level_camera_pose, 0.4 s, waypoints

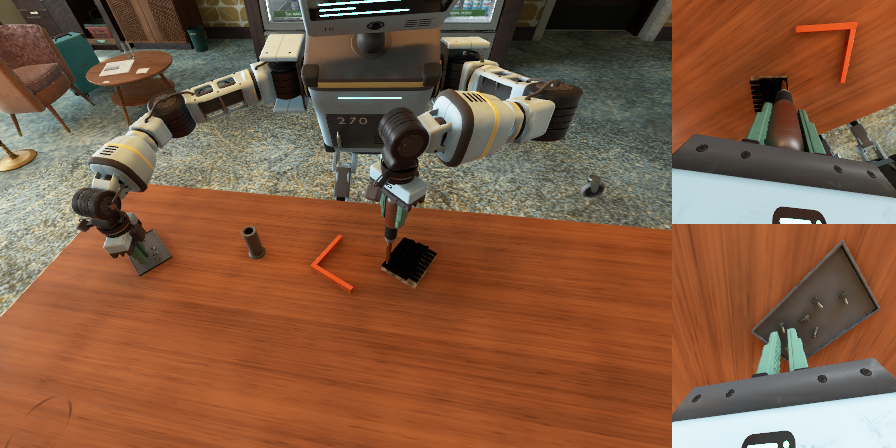R -578 689 519, 0 100 0, -19 0 98, 12. L 99 514 476, 0 100 0, -61 0 79, 34. Base. Camera 717, -4 74 67, 100 5 0
R355672380500600500481500598012 L525629369500600500439500579034 B500500500

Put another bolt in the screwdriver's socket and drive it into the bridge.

R356675380 L525629369500600500440500580000
